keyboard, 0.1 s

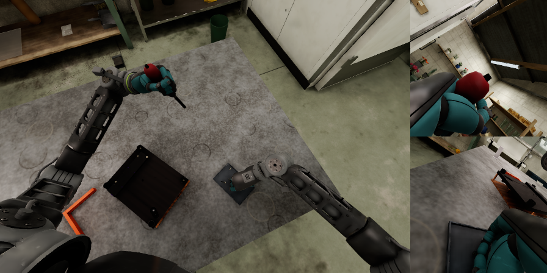R 140 741 66, -4 100 -5, -95 -6 -31, 0, tips 18 40 104, 19 54 105, 7 44 71, -10 41 63. L -91 366 257, 56 -16 -81, -76 28 -59, 0, tips 35 -64 102, 20 -38 67, 5 -38 67, -10 -35 61. Base. Camera 737, 0 93 36, 100 0 0

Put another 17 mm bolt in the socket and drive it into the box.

-
